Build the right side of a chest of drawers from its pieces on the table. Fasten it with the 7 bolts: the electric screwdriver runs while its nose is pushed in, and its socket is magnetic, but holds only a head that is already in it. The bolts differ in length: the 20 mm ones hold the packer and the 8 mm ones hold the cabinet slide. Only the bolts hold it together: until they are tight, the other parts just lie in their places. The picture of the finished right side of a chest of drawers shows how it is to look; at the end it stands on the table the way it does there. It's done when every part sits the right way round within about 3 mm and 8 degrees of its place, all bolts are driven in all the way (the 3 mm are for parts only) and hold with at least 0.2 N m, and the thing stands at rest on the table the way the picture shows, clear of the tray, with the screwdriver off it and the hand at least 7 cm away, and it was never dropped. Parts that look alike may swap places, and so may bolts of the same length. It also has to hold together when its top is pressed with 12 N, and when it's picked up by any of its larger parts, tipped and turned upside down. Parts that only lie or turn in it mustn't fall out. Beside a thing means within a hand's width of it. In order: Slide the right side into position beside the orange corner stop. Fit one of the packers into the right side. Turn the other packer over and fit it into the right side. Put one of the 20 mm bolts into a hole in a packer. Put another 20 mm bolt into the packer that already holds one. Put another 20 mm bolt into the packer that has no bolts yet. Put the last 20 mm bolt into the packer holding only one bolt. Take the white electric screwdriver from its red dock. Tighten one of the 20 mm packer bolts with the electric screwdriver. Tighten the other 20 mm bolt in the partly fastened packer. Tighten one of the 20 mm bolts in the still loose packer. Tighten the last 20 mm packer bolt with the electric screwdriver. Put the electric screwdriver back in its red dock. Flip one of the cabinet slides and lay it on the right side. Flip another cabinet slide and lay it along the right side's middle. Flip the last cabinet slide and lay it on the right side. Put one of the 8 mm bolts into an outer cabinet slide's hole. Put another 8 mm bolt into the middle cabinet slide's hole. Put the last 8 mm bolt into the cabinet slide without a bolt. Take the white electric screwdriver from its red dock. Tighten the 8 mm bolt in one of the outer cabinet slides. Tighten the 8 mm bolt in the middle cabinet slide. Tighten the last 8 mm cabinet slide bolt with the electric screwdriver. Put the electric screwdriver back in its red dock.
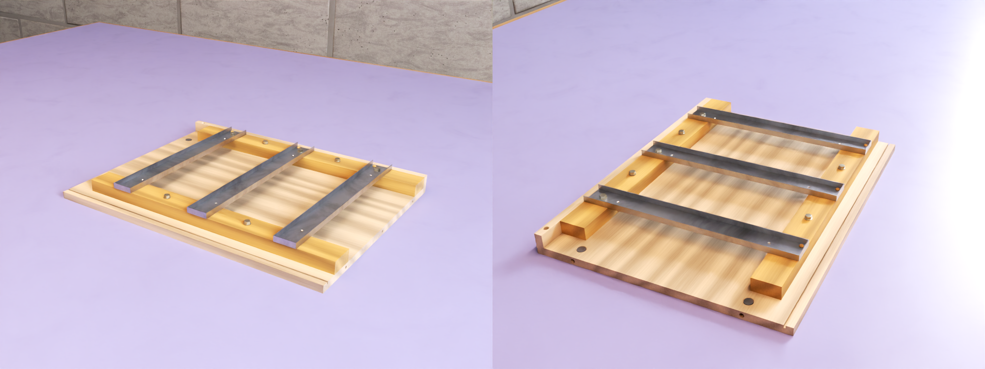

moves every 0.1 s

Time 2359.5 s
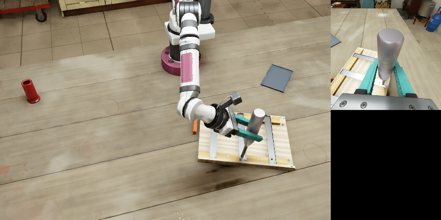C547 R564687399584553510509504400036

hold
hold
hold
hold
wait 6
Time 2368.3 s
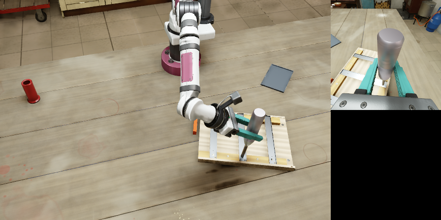C547 R564687399584553510509504400036

hold
hold
hold
hold
hold
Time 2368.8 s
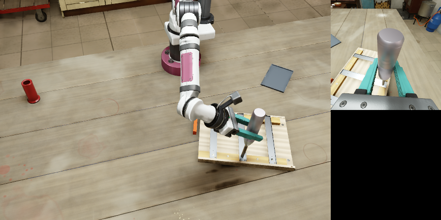C547 R564687399584553510509504400036

hold
hold
hold
hold
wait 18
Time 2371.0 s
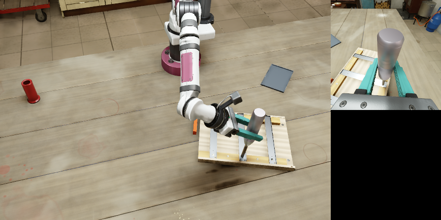C547 R564687399584553510509504400036

hold
hold
hold
hold
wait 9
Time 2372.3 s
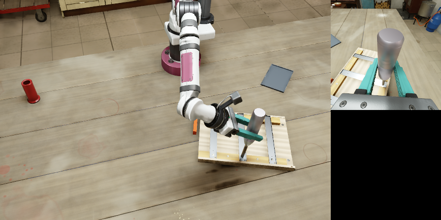C547 R564687399584553510509504400036

hold
hold
hold
hold
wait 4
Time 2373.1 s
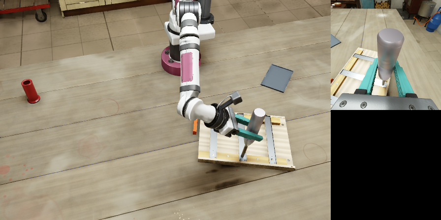C547 R564687399584553510509504400036

hold
hold
hold
hold
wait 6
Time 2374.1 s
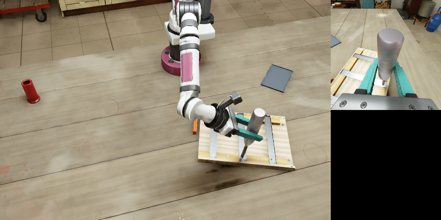C547 R564687399584553510509504400036

hold
hold
hold
hold
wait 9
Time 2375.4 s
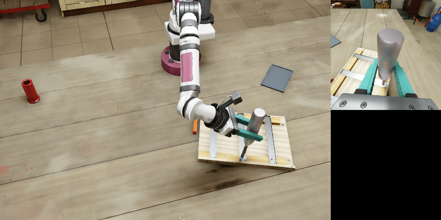C547 R564687399584553510509504400036

hold
hold
hold
hold
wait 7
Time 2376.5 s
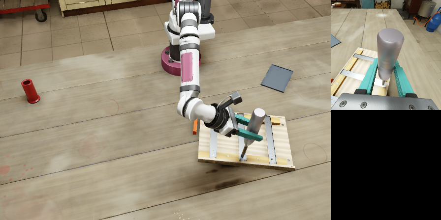C547 R564687399584553510509504400036

hold
hold
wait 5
R499498500
R499496500
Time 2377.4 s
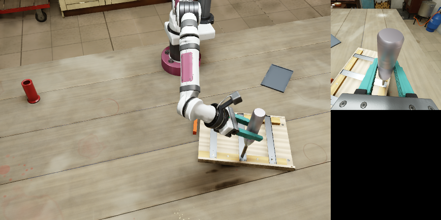C547 R564687399584553510509504400036

R499494500
R500492500
R500490501499500500500
R500489502498500500500
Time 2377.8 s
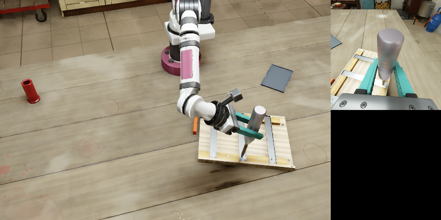C547 R564684399584554509509504400036

R502490507494500501500
R505494514488499502500
R508499522481499502500
R510505529476499503500
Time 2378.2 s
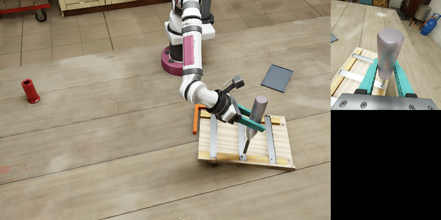C547 R566682404583556500509486401036

R509510531476499504500
R506514528479499504500
R503513520486499503500
R501510511492499502500
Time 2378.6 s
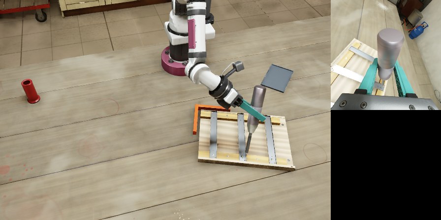C547 R568687415580557482510457410036

R500505505
hold
hold
R500499500
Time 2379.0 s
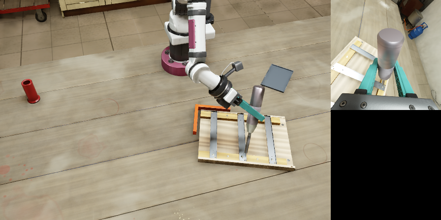C547 R568688416580557482511455411036

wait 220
R500498500
R500496500
R500494500
R498492500500500499500
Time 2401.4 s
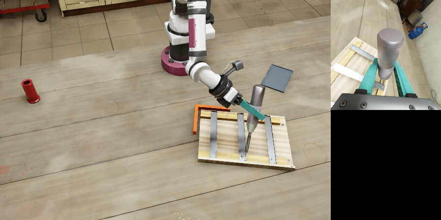C547 R569687416580557482511455411036

R496491500500500497500
R490491498502500491500
R482492496504500484500
R476496494505499479500
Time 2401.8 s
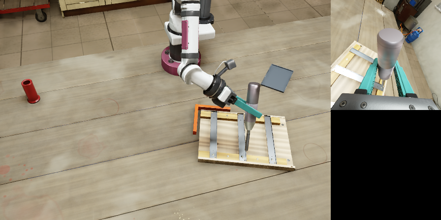C547 R564683415587547483506457410036

R473500493505500477500
R476503494504500480500
R483505496503500487500
R491504498502500493500
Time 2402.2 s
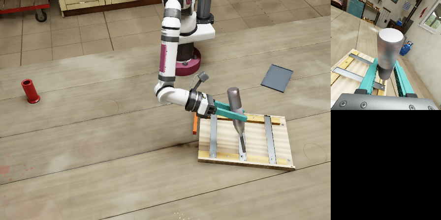C547 R555684413596523486496462408036

hold
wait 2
R500500500
hold
hold
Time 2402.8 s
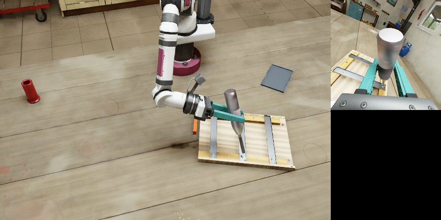C547 R554685413597521486495463407036

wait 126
R500501500
R499503500499500501500
R499504500
R499505499499501502500
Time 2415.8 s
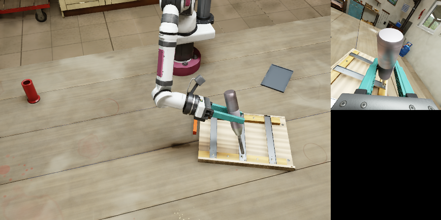C547 R554686413597522486495462408036

R500504499
R500502500
hold
hold
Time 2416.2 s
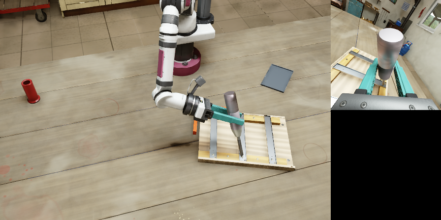C547 R554688413596523485495462408036

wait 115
R500500500
R500501499
R500501499
hold
hold
hold
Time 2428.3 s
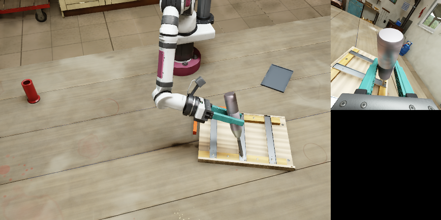C547 R554688412596523485495462408036

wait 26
R500500500
R500501499
R500501499
hold
hold
hold
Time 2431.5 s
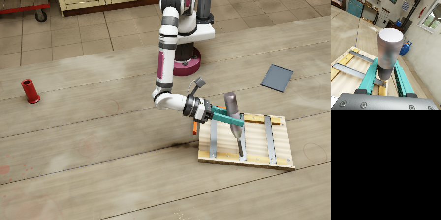C547 R554689412596523485495462408036

hold
hold
hold
hold
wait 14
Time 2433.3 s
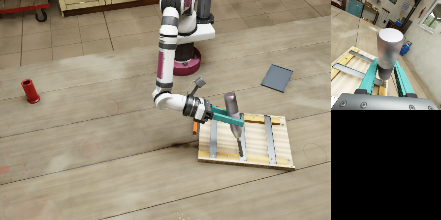C547 R554689412596523485495462408036

R502498497502500502500
R504497494505500504500
R507496491508500505500
R509495488510501506500
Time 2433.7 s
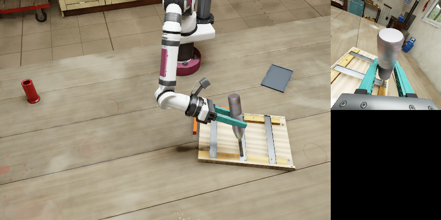C547 R556688410595530488498470405036

R510495487510501507500
R509496486510501508500
R509497486510501508500
R508497485511501507500
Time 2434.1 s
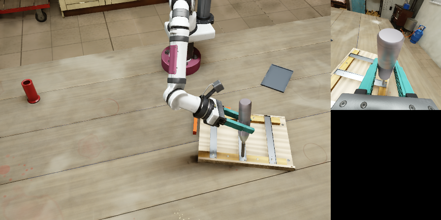C547 R560686404590542494500486401036

R508498486510501507500
R507498487509501507500
R506499489507501506500
R504499492505501504500
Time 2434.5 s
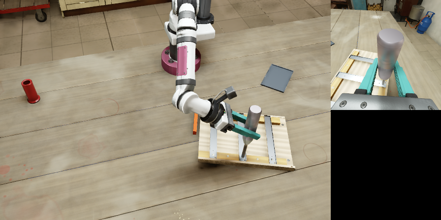C547 R563686399586551500500499400036

hold
R501499499500500500500
hold
hold
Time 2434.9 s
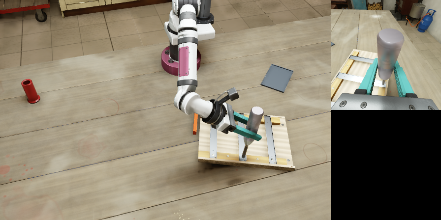C547 R563686399586552500500500400036

hold
hold
hold
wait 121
R499499501
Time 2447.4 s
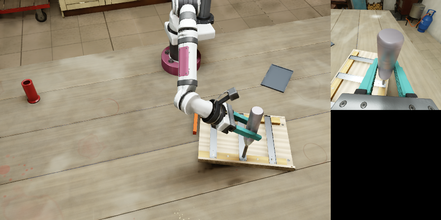C547 R563686399586552500500500400036

R499498501
hold
hold
hold
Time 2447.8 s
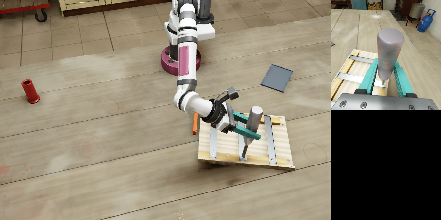C547 R563686399586552500500500400036

hold
hold
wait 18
R500499501499500501500
hold
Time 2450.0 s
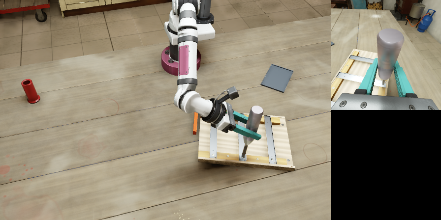C547 R563686399585552499500499400036

hold
R500500500
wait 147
R500500500
R500502500
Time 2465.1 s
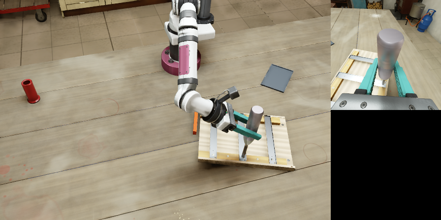C547 R563686399585552499500499400036

R500504500
hold
hold
hold
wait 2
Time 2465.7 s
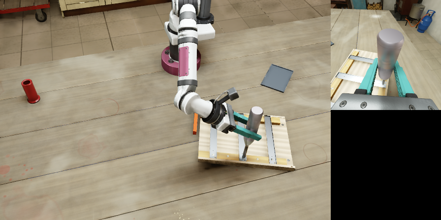C547 R563687399586551500500499400036

hold
hold
hold
hold
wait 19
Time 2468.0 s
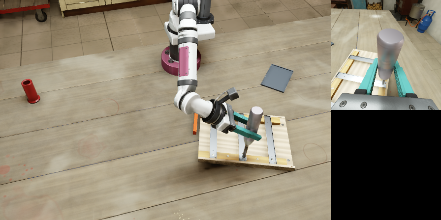C547 R563687399586551500500499400036

hold
hold
hold
hold
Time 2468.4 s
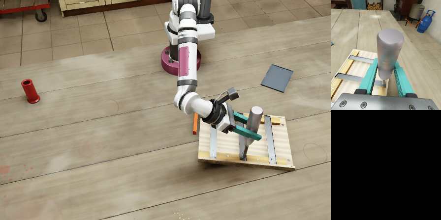C547 R563687399586551499500499400036

hold
hold
hold
hold
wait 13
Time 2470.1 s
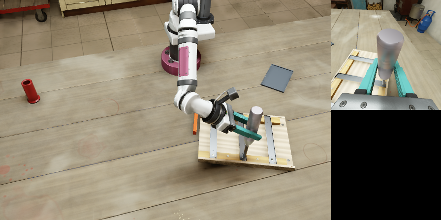C547 R563687399586551499500499400036

hold
hold
hold
hold
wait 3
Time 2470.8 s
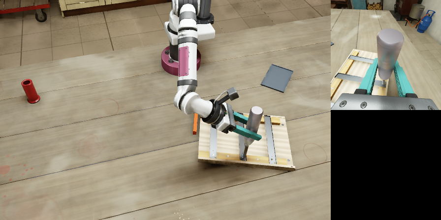C547 R563687399586551499500499400036

hold
hold
hold
hold
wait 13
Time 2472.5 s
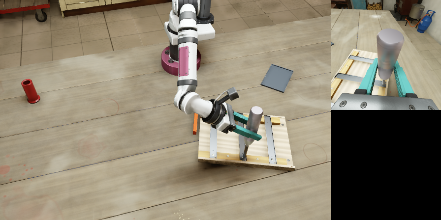C547 R563687399586551499500499400036

hold
hold
hold
hold
hold
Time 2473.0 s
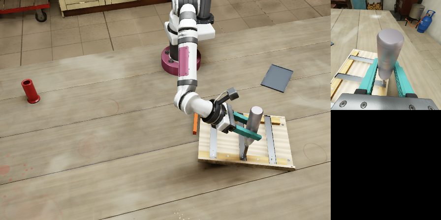C547 R563687399586551499500499400036

hold
hold
hold
hold
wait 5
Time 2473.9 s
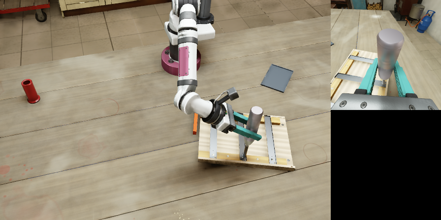C547 R563687399586551499500499400036

hold
hold
hold
hold
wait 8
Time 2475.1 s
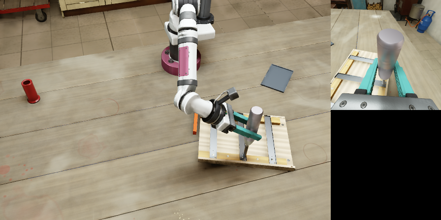C547 R563687399586551499500499400036

hold
hold
hold
hold
